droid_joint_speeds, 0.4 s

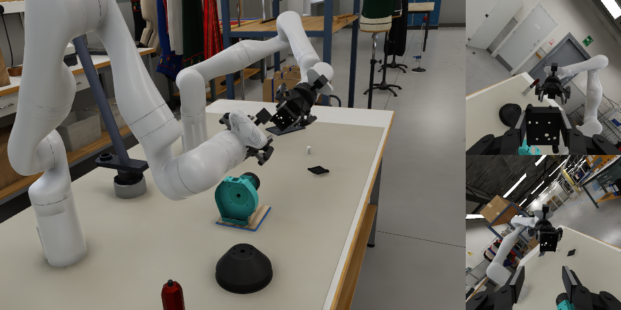R joints -17 44 -13 110 -77 81 109, 484 -80 287, 0 100 -9, 74 -6 -67, 56. L joints -42 70 -68 104 -42 40 79, 515 59 289, 0 -100 -6, -69 -5 72, 46. Camera 821 -890 605, -41 82 -39, 90 42 -6

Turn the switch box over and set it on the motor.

[0.09, 0.16, -0.07, -0.04, -0.14, 0.00, -0.12, 0.34, 0.17, 0.18, -0.15, 0.05, -0.18, -0.25, 0.11, 0.57]
